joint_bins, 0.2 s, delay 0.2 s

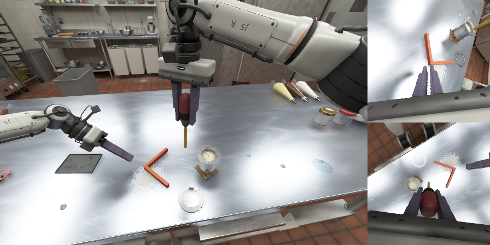R joints 107 6 -84 66 -78 104 -90, 498 -6 260, 0 0 -100, 47 88 0, 36. L joints 95 56 -114 82 -39 60 -25, 505 212 68, 0 -67 -74, -51 -64 58, 8. Torso joints 281. Base. Head 0 37. Camera 157 0 504, 79 0 -61, 0 -100 0

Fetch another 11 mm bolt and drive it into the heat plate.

128 128 128 128 128 128 128 51 144 126 112 126 108 134 177 18 128 128 128 128 128 128
